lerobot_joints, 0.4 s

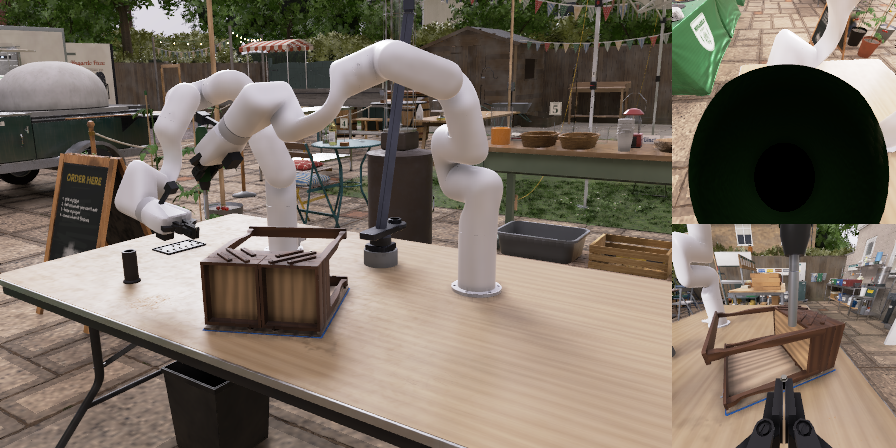R joints -46 23 23 126 58 87 -147, 468 -276 166, 0 98 -20, 100 0 0, 2. L joints 27 17 17 96 50 46 98, 479 -187 331, -7 -77 -64, -100 8 0, 29. Camera 1466 958 544, -77 -59 -23, -60 80 -3
{"right_j1.pos": -46.3, "right_j2.pos": 22.7, "right_j3.pos": 22.6, "right_j4.pos": 125.6, "right_j5.pos": 57.7, "right_j6.pos": 87.4, "right_j7.pos": -146.5, "right_grip.pos": 2, "left_j1.pos": 27.1, "left_j2.pos": 16.7, "left_j3.pos": 16.7, "left_j4.pos": 95.6, "left_j5.pos": 50.3, "left_j6.pos": 46.0, "left_j7.pos": 97.9, "left_grip.pos": 33}

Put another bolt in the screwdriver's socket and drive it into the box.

{"right_j1.pos": -43.2, "right_j2.pos": 23.1, "right_j3.pos": 26.4, "right_j4.pos": 127.4, "right_j5.pos": 65.2, "right_j6.pos": 85.6, "right_j7.pos": -146.9, "right_grip.pos": 0, "left_j1.pos": 27.0, "left_j2.pos": 16.6, "left_j3.pos": 16.6, "left_j4.pos": 95.6, "left_j5.pos": 50.3, "left_j6.pos": 46.1, "left_j7.pos": 97.9, "left_grip.pos": 0}
